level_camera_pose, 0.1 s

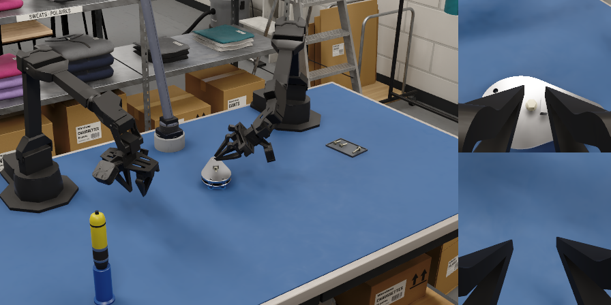R -225 877 1519, 9 98 16, 86 1 -51, 40. L -20 939 1833, -77 64 -5, -9 -2 100, 19. Camera 1016, 0 45 89, 100 -1 0
R444719630509598516586501449040 L495735708423564495491498600019

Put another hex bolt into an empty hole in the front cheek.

R444719630509598516586500449040 L499731711426567496490495599019
